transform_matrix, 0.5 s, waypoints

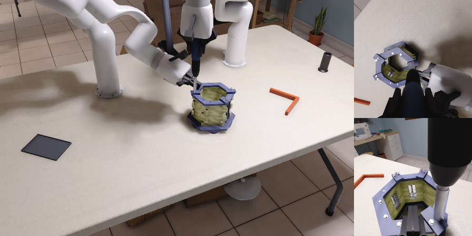R 378 -67 916, 73 58 -36, 59 -80 -11, 0. L 415 -86 1083, 0 0 -100, -68 -74 0, 34. Camera 1307 -566 1572, -72 33 -62, 42 91 0
right matrix: 0.350 0.586 0.731 0.378 0.127 -0.803 0.583 -0.067 0.928 -0.112 -0.355 0.916; gripper: 0.000
left matrix: 0.737 -0.676 0.000 0.415 -0.676 -0.737 0.005 -0.086 -0.004 -0.003 -1.000 1.083; gripper: 0.034

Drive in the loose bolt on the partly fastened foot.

right matrix: 0.369 0.583 0.724 0.375 0.135 -0.804 0.578 -0.069 0.920 -0.115 -0.375 0.908
left matrix: 0.730 -0.683 -0.005 0.415 -0.683 -0.730 0.005 -0.086 -0.007 0.000 -1.000 1.076; gripper: 0.000
